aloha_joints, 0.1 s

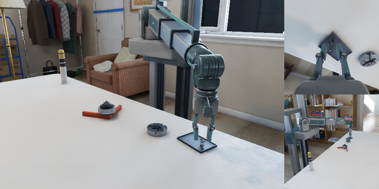R joints -55 79 163 163 0 -79 18, 490 631 44, -1 0 -100, 61 -79 0, 29. Torso joints 688. Base. Camera 1104 983 405, -66 -68 -31, -72 69 0
[-0.962, 1.383, 0.163, 0.163, 0.005, -1.385, 0.307, 0.30, 0.688, 0.000, 0.000, 0.000]

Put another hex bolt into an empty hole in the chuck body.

[-0.962, 1.379, 0.163, 0.163, 0.005, -1.377, 0.304, 0.30, 0.688, 0.000, 0.000, 0.000]
